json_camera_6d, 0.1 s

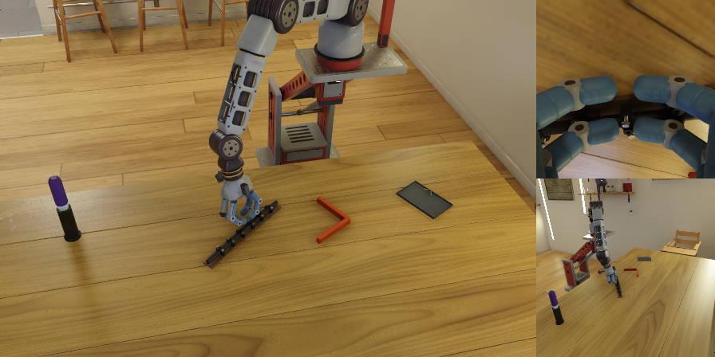R -72 122 1571, 18 86 47, 73 -44 53, 11, tips 18 -13 130, 18 13 130, -18 13 130, -18 -13 131. Base. Camera 1125, 1 -76 -64
{"arm": {"position": [-0.072, 0.122, 1.571], "rotation": [-0.664, -0.249, 0.705, 0.726, -0.439, 0.529], "gripper": 0.011, "thumb": [0.018, -0.013, 0.130], "index": [0.018, 0.013, 0.130], "middle": [-0.018, 0.013, 0.130], "ring": [-0.018, -0.013, 0.131]}, "base": [0.000, 0.000, 0.000]}

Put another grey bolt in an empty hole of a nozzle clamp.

{"arm": {"position": [-0.072, 0.121, 1.570], "rotation": [-0.664, -0.249, 0.705, 0.726, -0.439, 0.529], "gripper": 0.012, "thumb": [0.018, -0.014, 0.130], "index": [0.018, 0.014, 0.130], "middle": [-0.018, 0.014, 0.130], "ring": [-0.018, -0.014, 0.131]}, "base": [0.000, 0.000, 0.000]}
